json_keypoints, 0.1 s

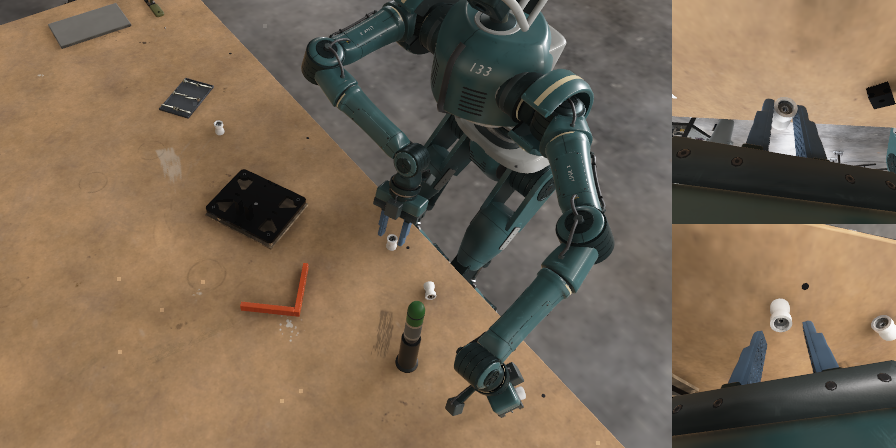R 370 119 52, 25 11 -96, -38 92 0, 42. L 417 563 62, -47 15 -87, -31 -95 0, 23. Base. Camera 988 813 1256, -34 -52 -78, -83 55 0
{"right": {"points": [339.4, 105.8, 167.0, 381.7, 89.9, 51.6, 357.9, 147.4, 51.7]}, "left": {"points": [473.1, 545.1, 166.1, 409.9, 543.0, 61.9, 423.1, 584.0, 61.9]}, "base": [0.0, 0.0, 0.000]}

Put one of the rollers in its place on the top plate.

{"right": {"points": [339.3, 105.8, 167.1, 381.6, 89.9, 51.7, 357.8, 147.4, 51.8]}, "left": {"points": [473.5, 545.0, 206.4, 411.5, 546.8, 102.2, 422.0, 579.8, 102.3]}, "base": [-0.2, -0.1, 0.000]}
